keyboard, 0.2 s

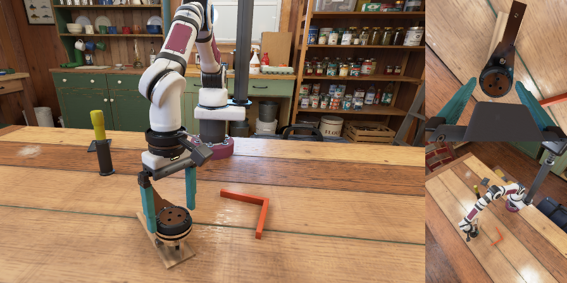R -74 305 373, 1 100 0, 71 -1 70, 80. Camera 395, 0 38 93, 100 -1 0

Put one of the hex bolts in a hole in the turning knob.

> r13
